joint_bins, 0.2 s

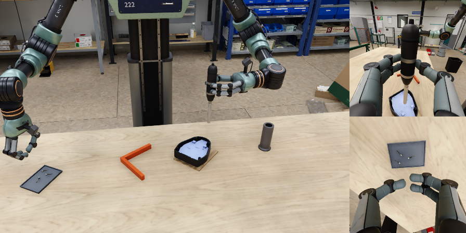R joints 5 33 88 33 -94 29, 443 -434 96, 0 0 -100, 86 -51 0, 7, tips 0 -12 129, 12 12 130, -12 12 130. L joints -15 36 100 127 -74 -7, 387 182 279, 19 -98 0, -98 -19 0, 24, tips 0 22 145, 12 -19 146, -12 -20 146. Torso joints 811. Base. Camera 1280 -54 720, -85 11 -52, 12 99 0

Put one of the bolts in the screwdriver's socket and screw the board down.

128 128 128 128 128 128 13 128 128 128 128 128 128 128 128 128 128 128 128 128 128 128 20 128 128 128 128 128 128 128 128 128 128 128 128 128
